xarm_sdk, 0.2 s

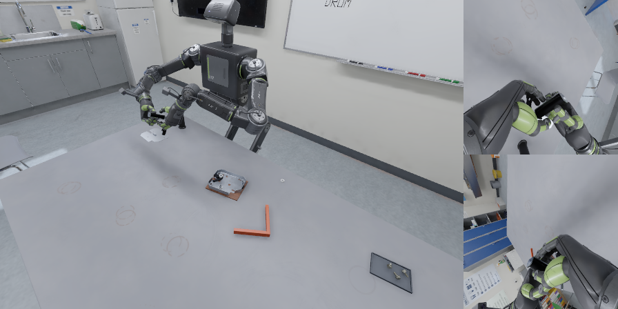R 522 -9 233, 4 97 24, 48 19 -86, 15, tips 14 29 124, 24 59 126, 6 60 125, -10 43 56, -22 42 51. L 491 2 220, 4 -94 -34, -52 -31 80, 36, tips 15 -21 125, 23 -72 126, 6 -72 125, -10 -40 66, -21 -39 59. Base. Camera 945 833 714, -59 -50 -63, -66 75 2
right.set_servo_cartesian([521.7, -9.1, 233.4, -74.2, -27.1, -9.8])
right.set_gripper_position(132)
right.move_thumb(14.5, 29.3, 123.8)
right.move_index(24.3, 58.9, 126.0)
right.move_middle(5.8, 59.5, 124.9)
right.move_ring(-10.4, 43.2, 55.7)
right.move_little(-21.6, 41.6, 51.1)
left.set_servo_cartesian([491.3, 2.4, 219.5, 113.2, -30.1, -9.4])
left.set_gripper_position(317)
left.move_thumb(15.0, -21.4, 124.5)
left.move_index(23.2, -72.1, 125.8)
left.move_middle(5.9, -72.4, 125.3)
left.move_ring(-9.9, -40.1, 66.0)
left.move_little(-21.0, -39.4, 59.3)
base.move(0.0, 0.0, 0.0)

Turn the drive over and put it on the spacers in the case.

right.set_servo_cartesian([522.0, -8.7, 234.3, -74.2, -27.0, -9.8])
right.set_gripper_position(3)
right.move_thumb(18.7, 51.3, 115.8)
right.move_index(22.2, 48.9, 121.8)
right.move_middle(5.5, 46.4, 118.1)
right.move_ring(-10.6, 43.6, 55.4)
right.move_little(-21.2, 41.5, 51.1)
left.set_servo_cartesian([491.1, 2.4, 220.0, 113.2, -30.1, -9.4])
left.set_gripper_position(258)
left.move_thumb(15.0, -27.4, 124.5)
left.move_index(23.3, -66.1, 125.8)
left.move_middle(5.9, -67.4, 125.3)
left.move_ring(-9.9, -40.2, 65.8)
left.move_little(-20.9, -39.5, 59.3)
base.move(0.0, 0.1, 0.0)
